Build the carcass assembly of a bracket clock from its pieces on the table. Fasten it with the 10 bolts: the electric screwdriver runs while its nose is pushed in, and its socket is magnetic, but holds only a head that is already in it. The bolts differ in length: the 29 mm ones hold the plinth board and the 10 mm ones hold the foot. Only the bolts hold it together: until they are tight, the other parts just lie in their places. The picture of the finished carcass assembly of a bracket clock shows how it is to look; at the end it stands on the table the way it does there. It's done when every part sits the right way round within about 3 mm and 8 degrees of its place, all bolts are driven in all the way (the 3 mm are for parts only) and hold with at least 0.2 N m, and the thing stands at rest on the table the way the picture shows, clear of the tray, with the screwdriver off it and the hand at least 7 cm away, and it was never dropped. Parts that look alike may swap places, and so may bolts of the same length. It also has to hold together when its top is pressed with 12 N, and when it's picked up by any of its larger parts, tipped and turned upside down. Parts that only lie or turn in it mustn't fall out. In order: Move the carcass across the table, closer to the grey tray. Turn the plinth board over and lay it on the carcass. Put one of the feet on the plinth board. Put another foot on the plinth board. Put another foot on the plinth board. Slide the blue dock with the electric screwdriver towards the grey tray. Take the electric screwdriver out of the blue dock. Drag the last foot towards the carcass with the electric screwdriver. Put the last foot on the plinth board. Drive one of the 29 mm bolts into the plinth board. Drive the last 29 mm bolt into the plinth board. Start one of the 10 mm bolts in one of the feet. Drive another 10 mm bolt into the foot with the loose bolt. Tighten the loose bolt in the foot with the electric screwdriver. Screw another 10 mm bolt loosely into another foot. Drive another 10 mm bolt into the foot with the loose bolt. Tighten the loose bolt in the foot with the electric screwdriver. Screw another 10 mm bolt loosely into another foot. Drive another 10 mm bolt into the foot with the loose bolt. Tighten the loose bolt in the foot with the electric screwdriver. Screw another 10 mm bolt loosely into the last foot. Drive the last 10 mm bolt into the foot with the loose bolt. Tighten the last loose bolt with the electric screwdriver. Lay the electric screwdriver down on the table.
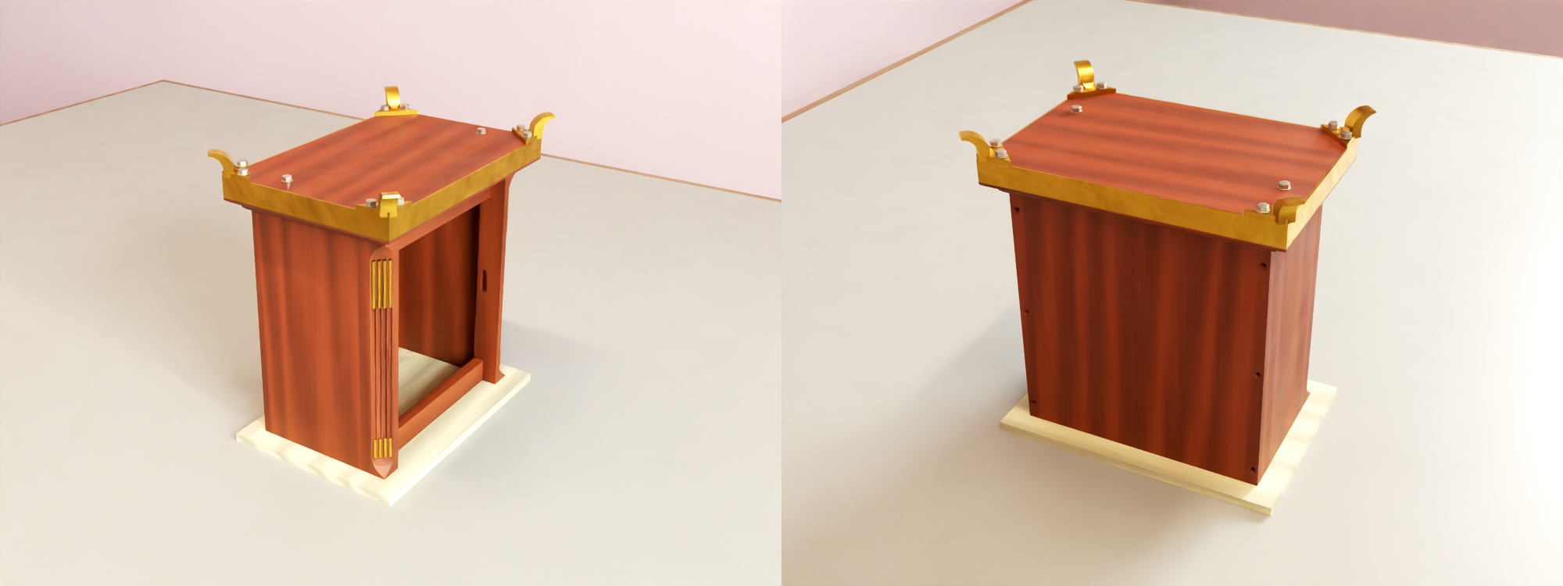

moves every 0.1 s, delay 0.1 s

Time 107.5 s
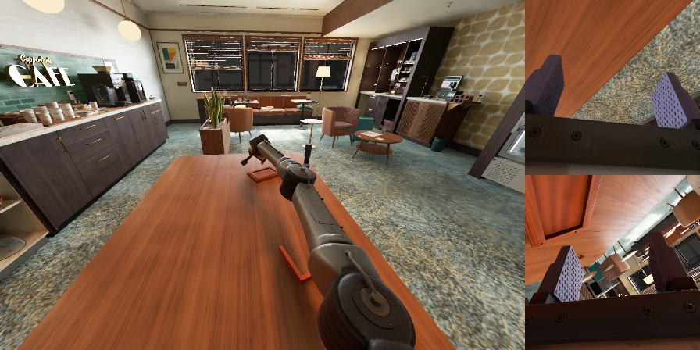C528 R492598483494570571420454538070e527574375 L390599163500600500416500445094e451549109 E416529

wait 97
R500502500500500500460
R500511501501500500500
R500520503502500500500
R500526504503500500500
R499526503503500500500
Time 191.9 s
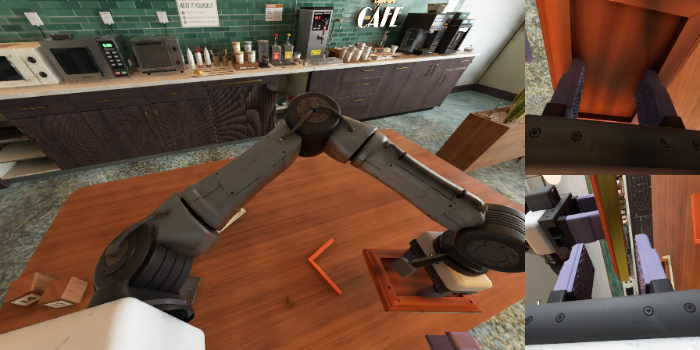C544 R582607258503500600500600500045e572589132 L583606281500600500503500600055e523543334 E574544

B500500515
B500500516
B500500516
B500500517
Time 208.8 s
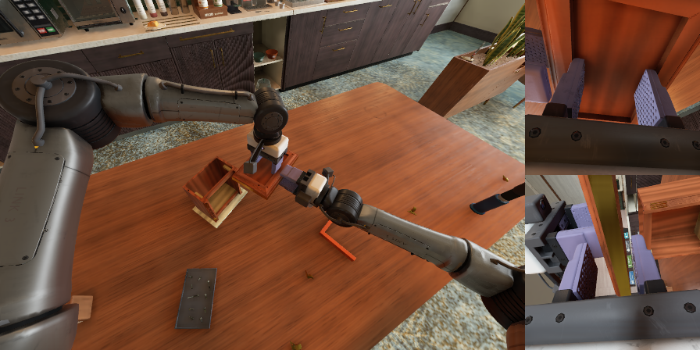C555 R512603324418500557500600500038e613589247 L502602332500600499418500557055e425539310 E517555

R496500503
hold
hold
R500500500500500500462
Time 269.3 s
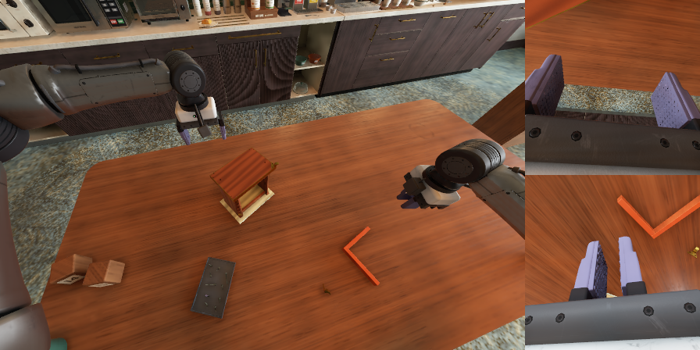C555 R599612306499600500497500400017e628576228 L456591351499600500402499479094e392537299 E517555

B452469499
B452469500
B457472500
B465477500
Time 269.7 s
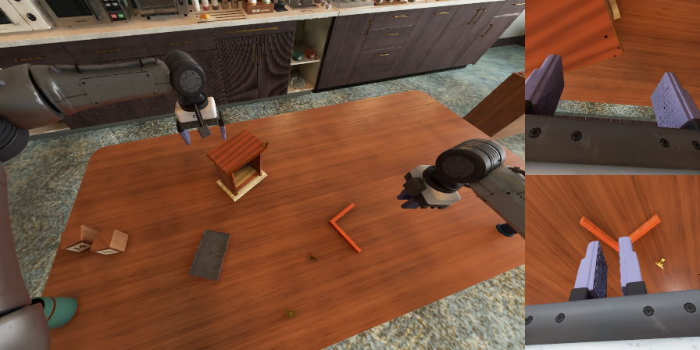C555 R599612305499600500497500400017e628575229 L456592350499600500402499479094e392537300 E517555

B477485500
B490494500
hold
hold
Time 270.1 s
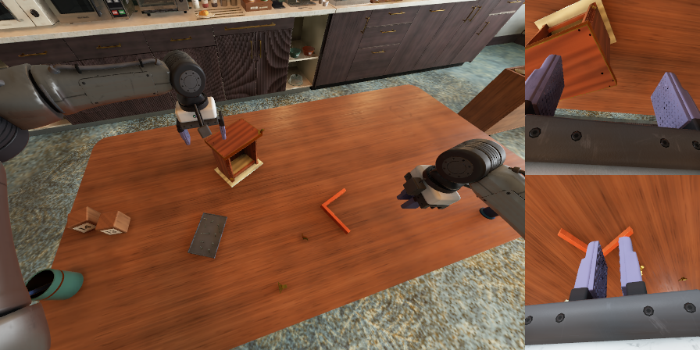C555 R600612305499600500497499400017e628575230 L456592350499600500402499479094e392537301 E517555

hold
hold
hold
R500500500
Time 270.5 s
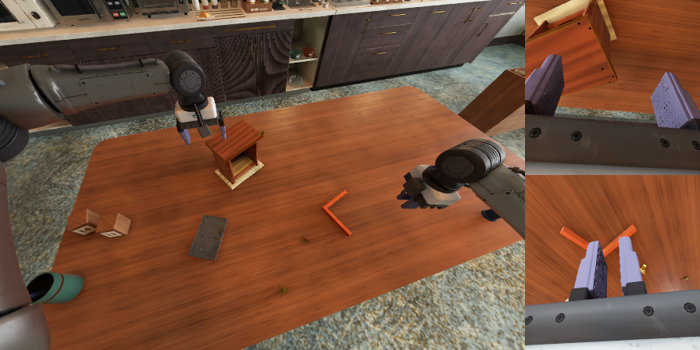C555 R599612305499600500497500400017e628575229 L456592350499600500402499479094e392537300 E517555

hold
hold
hold
hold
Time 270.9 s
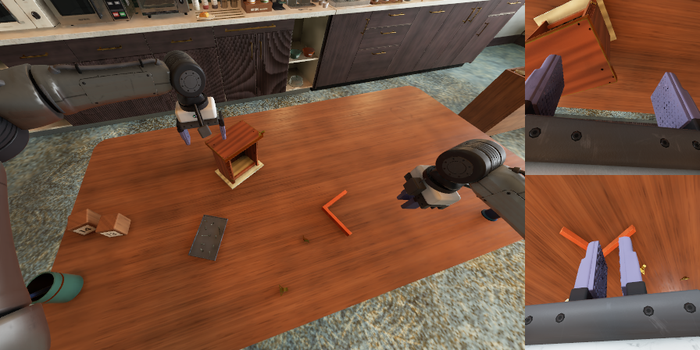C555 R599612305499600500497500400017e628575229 L456592350499600500402499479094e392537300 E517555

hold
hold
E504503
E522517
E548536
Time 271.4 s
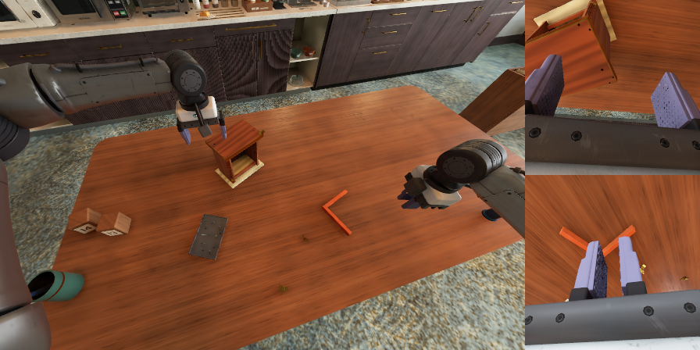C555 R600612304499600500496500400017e628575228 L457592351499600500402499479094e393537301 E518556

E567551
E567551
E546535
hold
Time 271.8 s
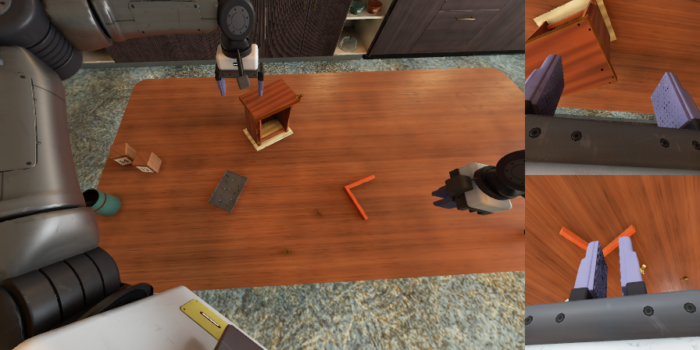C566 R615609280499600500472500404017e623572200 L488589361499600500400499504094e413534329 E532566

hold
hold
hold
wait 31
L501502496500504500466
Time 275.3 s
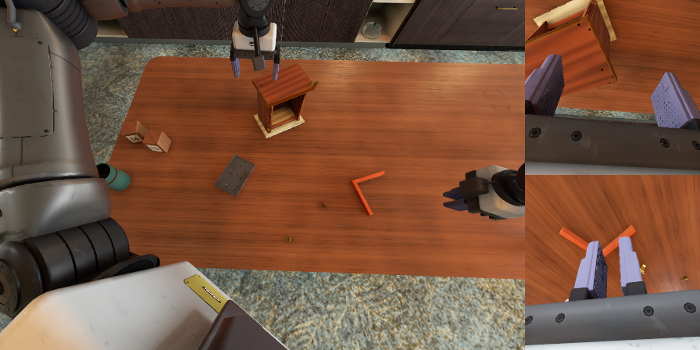C568 R617609275499600500467500406017e621572194 L494588362499600500400499510094e418534334 E535569

L504507487500515500500
L507513477500526500500
L509517469500534500500
L511519465500538500500e504505502
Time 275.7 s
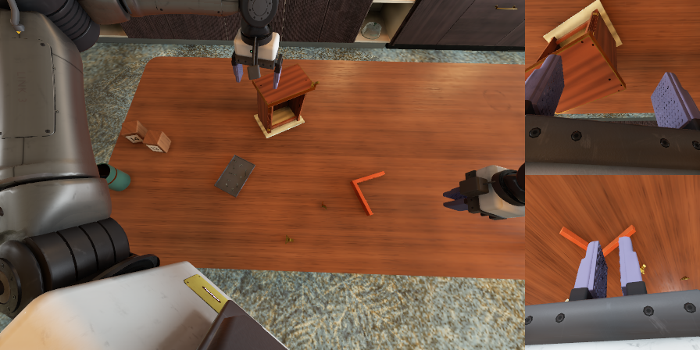C568 R617609275499600500467500406017e621572194 L496591357499600500405499530094e418535334 E535569

L512519464500539500500
L512519464499540500500
L511520464499540500500e511507504
L511520464500540500500
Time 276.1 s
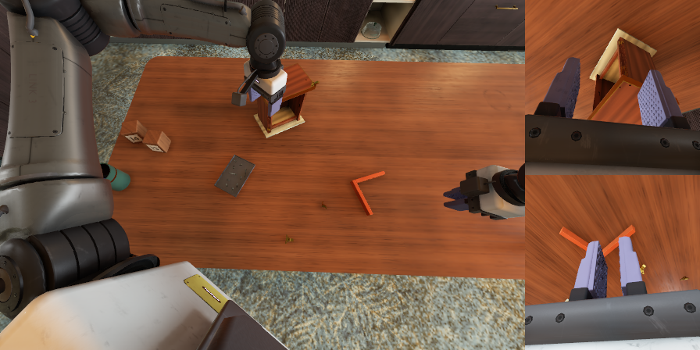C568 R617608275499600500467500406017e621572194 L501599342499600501436499577060e421538336 E535569

L511520464500540500500
L511520464499539500500e517507503
L511519464499539500500
L511519465500540500500
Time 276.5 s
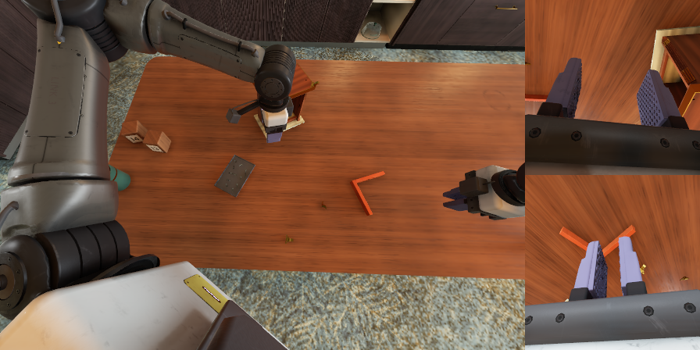C568 R617609275499600500467500406017e621572194 L506608326500600500490500599060e427541337 E535569

L512519464500540500500
L512519464500540500500e527507501
L511519464499540500500
L511519465499539500500
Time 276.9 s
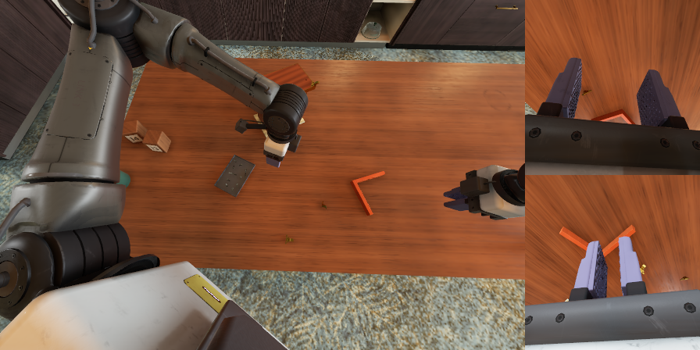C568 R617608275499600500467500406017e621572194 L510615311500600501547499588060e438544338 E535569

L511519464500540500500e532509498
L512520464500540499500
L512520464500540499500
L511520464500540500500e537511493
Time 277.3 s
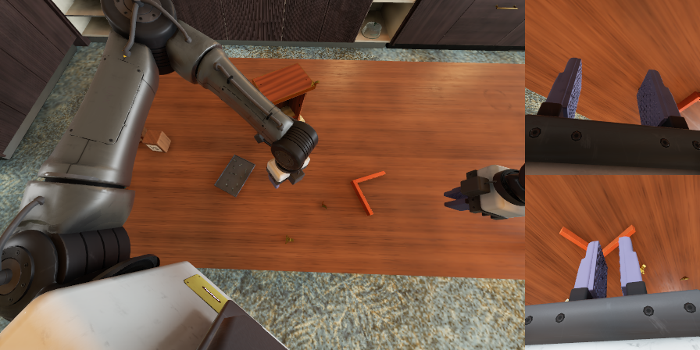C568 R617608275499600500467500406017e621571194 L515623295500600500588500547060e451548337 E535569

L511519464500540500500
L511519463499540500500
L511520463499539500500
L511520464500539500500e539511484
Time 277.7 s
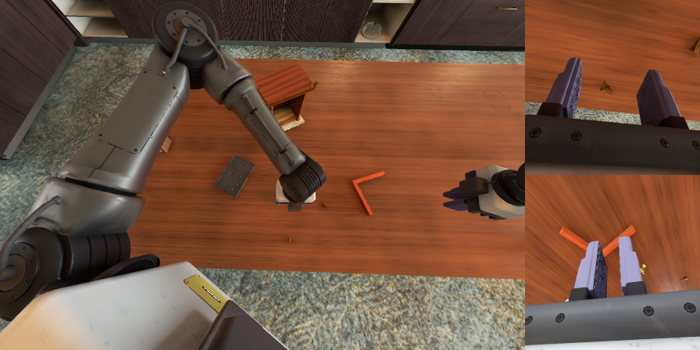C568 R617609275499600500467500406017e621572194 L519632280500600500599500490060e467554333 E535569

L511519465500539500500
L510516468500535500500
L507513475500527500500
L504508484500518500500
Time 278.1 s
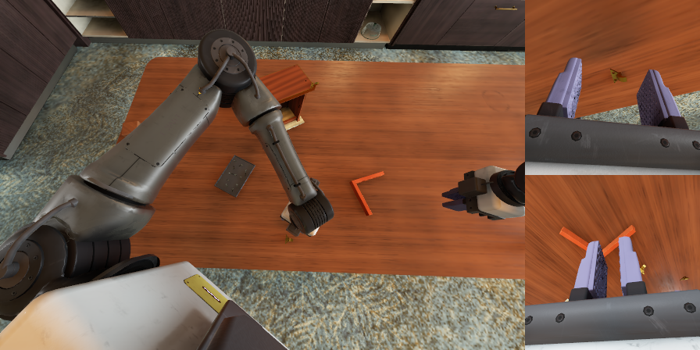C568 R617609275499600500467500406017e621572194 L524641265500600500579500439060e482560326 E535569

L502504493500509499500
hold
hold
hold
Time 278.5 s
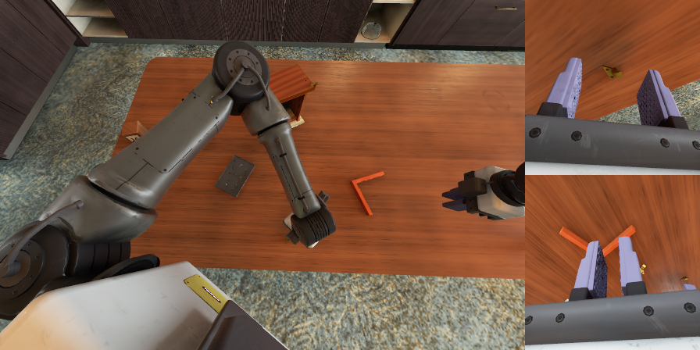C568 R617609275499600500467500406017e621572194 L525643261500600500567500426060e487561323 E535569

hold
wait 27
L500500500500499500460
L500500499500492500500
L500501498500482500500
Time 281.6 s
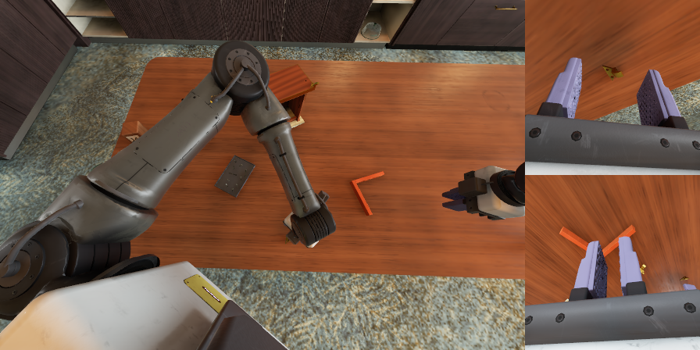C568 R617609275499600500467500406017e621572194 L525643261500600500568500426060e486561323 E535569

L500501497499472500500
L500501496500464500500e500508500
L500502495500461500500
L500502494500461500500
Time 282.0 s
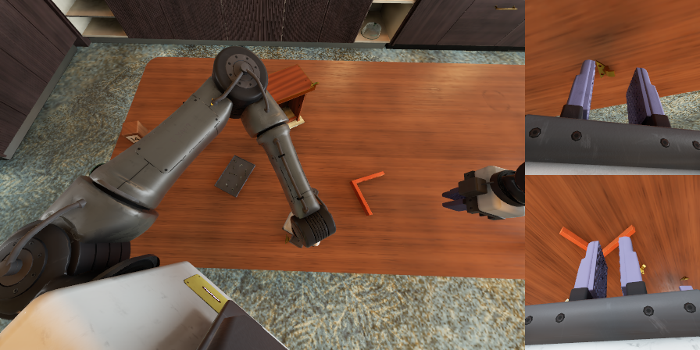C568 R617609275499600500467500406017e621572194 L525643260500600500590500457031e486564324 E535569

L500502495500461500500
L500502496500461500500
L500502496500461500500e500510500
L500502495500461500500
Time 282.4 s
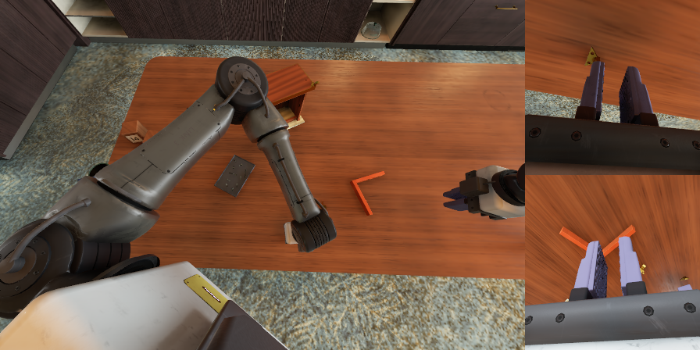C568 R617609275499600500467500406017e621572194 L525644258501600500599499513020e486569324 E535569

L499501495500461500500
L499501495499461500500
L500502495500461500500
L500502495500461500500
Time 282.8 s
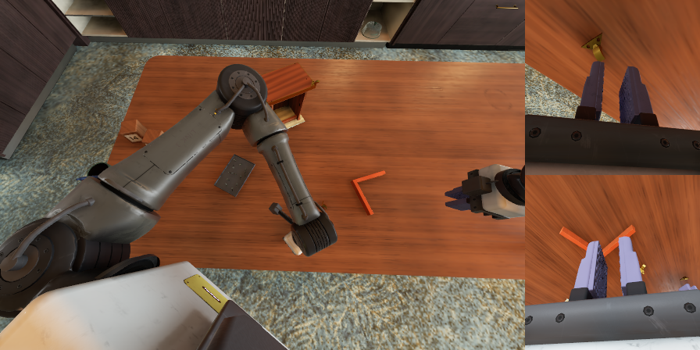C568 R617607275499600500467500406017e621571194 L525643256501600500576499565020e486573323 E535569

L500502495500463500500
L500503495500465500500
L500507496500474500500
L500512498500485500500
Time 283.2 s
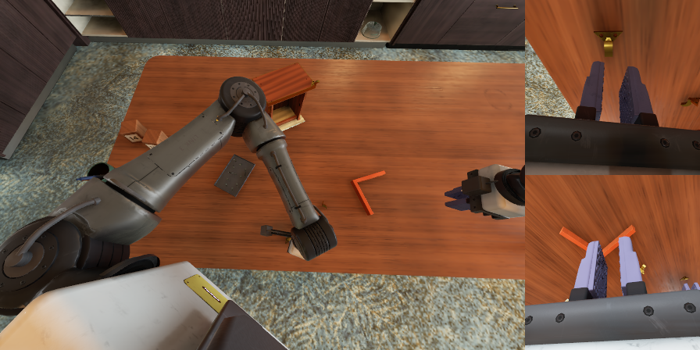C568 R617608275499600500467500406017e621571194 L525644254500600501531499595020e485579323 E535569

L499511500500493500500
L500505500
hold
hold
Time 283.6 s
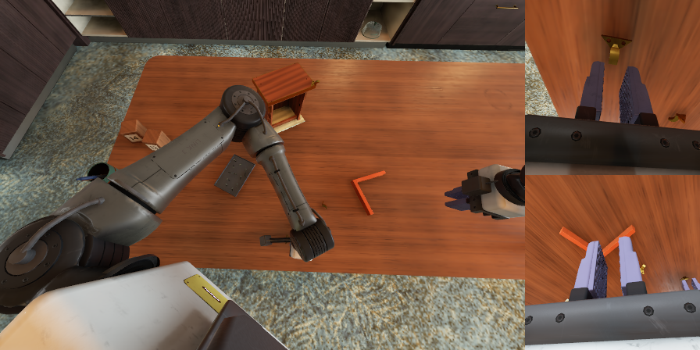C568 R617608275499600500467500406017e621571194 L525648253500600501517499599020e485583322 E535569

L500500500
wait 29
L500501500500500500503
L500506500500501500500
L500512500500502500500
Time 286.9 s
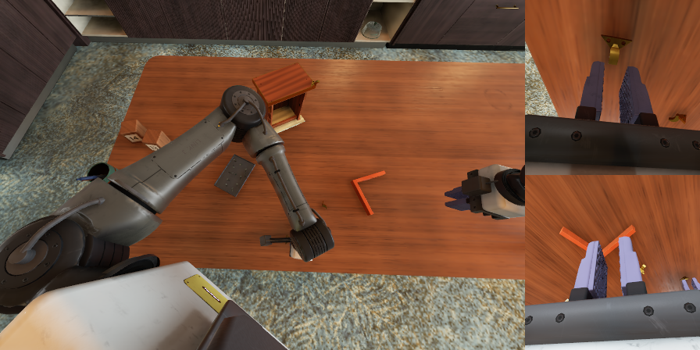C568 R617608275499600500467500406017e621571194 L525648253500600501517499598020e485583322 E535569

L499513499
L499510499500501500497
L500507500
L501507500
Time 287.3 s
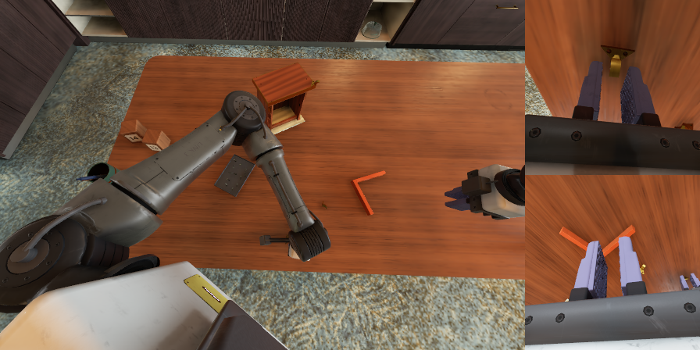C568 R617608275499600500467500406017e621571194 L525653253500600501519499598023e485586321 E535569

L501505500
L500502500
hold
L499500500500500500496
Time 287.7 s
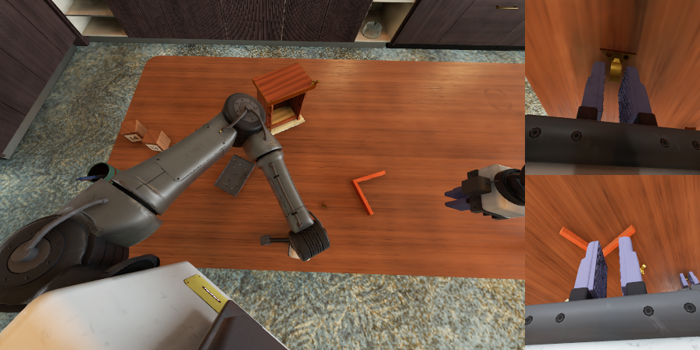C568 R617608275499600500467500406017e621571194 L525655253500600501519499598018e485587321 E535569

L500500500
L500500500500500500496
hold
L500500500500500500497
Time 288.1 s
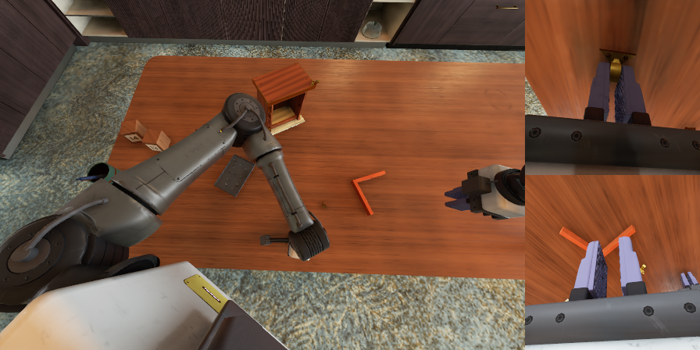C568 R617608275499600500467500406017e621571194 L525655253500600501519499598010e485587321 E535569

hold
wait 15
L500499500
L500491502500501500500
L499480505500503500500
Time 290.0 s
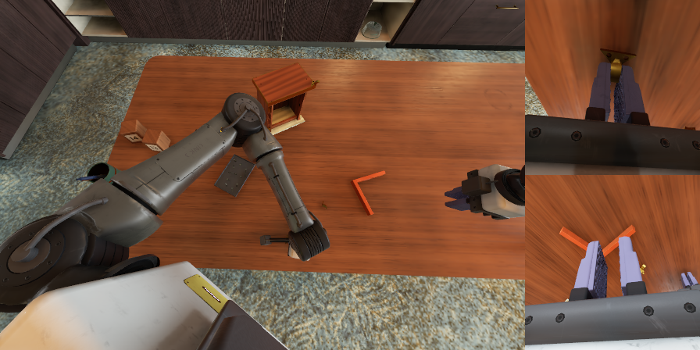C568 R617608275499600500467500406017e621571194 L525654253500600501520499598009e485587321 E535569

L496476517500509500500
L492477531500516500500
L489478540500521500500
L489478543500524500500
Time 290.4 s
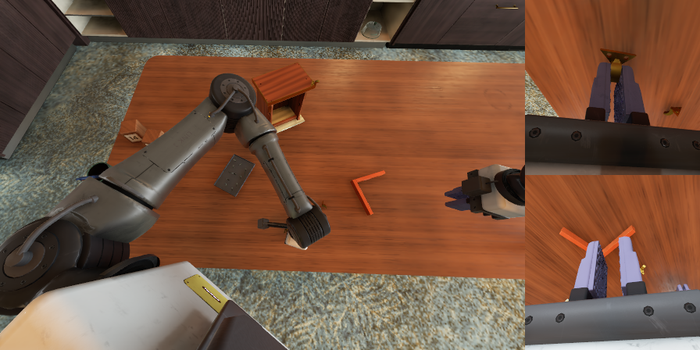C568 R617608275499600500467500406017e621571194 L523645262501600501536499593009e480579326 E535569

L490478544500525500500
L490478544500524500500
L489477545500524501500
L489477546500525501500e461473511
